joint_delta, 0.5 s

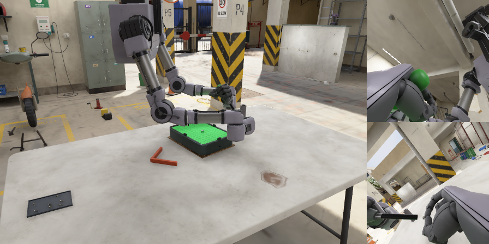R joints 14 8 77 87 -70 -6, 513 -84 159, -26 93 -25, 96 28 6, 0, tips 16 41 108, 21 51 109, 5 44 66, -12 42 58, -27 39 53. L joints 18 -5 69 120 -109 -33, 375 -16 291, -75 -66 10, -46 41 -79, 0, tips 15 -23 124, 19 -30 116, 5 -43 77, -11 -39 75, -27 -37 73. Torso joints 528. Base. Camera 319 -1346 641, -7 93 -37, 100 7 -1

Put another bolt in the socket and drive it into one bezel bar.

R456480603399529571501t501502499i500496498m500500500r500499501l500500500 L501500502498500499500t503484497i499517485m500500497r500499491l500499486
